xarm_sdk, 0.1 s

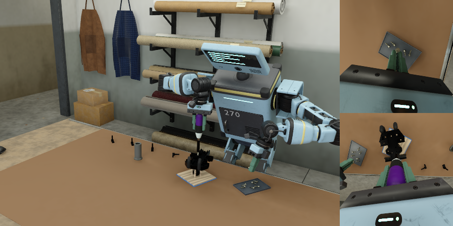R 524 -51 259, 2 1 -100, 26 -97 0, 35. L 463 206 86, 22 -23 -95, -92 27 -28, 4. Base. Camera 1859 638 822, -80 -51 -31, -54 84 2
right.set_servo_cartesian([523.6, -50.9, 258.5, -179.8, -1.2, 15.0])
right.set_gripper_position(267)
left.set_servo_cartesian([462.7, 206.3, 85.6, -163.6, -8.7, -108.9])
left.set_gripper_position(30)
base.move(0.0, 0.0, 0.0)

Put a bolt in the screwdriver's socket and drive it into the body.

right.set_servo_cartesian([523.3, -50.9, 259.6, -179.8, -1.3, 15.0])
right.set_gripper_position(2)
left.set_servo_cartesian([457.3, 232.5, 68.3, -168.0, 6.8, -118.7])
left.set_gripper_position(2)
base.move(0.0, -0.1, 0.0)
